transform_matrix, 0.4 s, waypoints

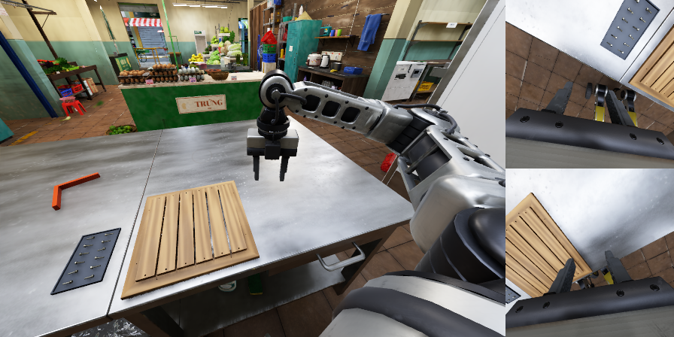R 385 -277 930, 0 0 -100, -59 -81 0, 54. L 396 261 932, 0 0 -100, -2 -100 0, 60. Base. Head -33 36. Camera 113 -48 1211, 68 -44 -59, -55 -84 0
right matrix: 0.808 -0.589 0.001 0.385 -0.589 -0.808 -0.002 -0.277 0.002 0.001 -1.000 0.930; gripper: 0.054
left matrix: 1.000 -0.020 -0.001 0.396 -0.020 -1.000 0.000 0.261 -0.001 0.000 -1.000 0.932; gripper: 0.060
base: 0.000 0.000 0.000
head: -0.579 0.632

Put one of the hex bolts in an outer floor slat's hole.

right matrix: 0.815 -0.579 0.001 0.390 -0.579 -0.815 -0.001 -0.270 0.002 0.000 -1.000 0.930
left matrix: 1.000 -0.003 -0.001 0.391 -0.003 -1.000 0.000 0.269 -0.001 0.000 -1.000 0.932
base: 0.000 0.000 0.001
head: -0.577 0.632
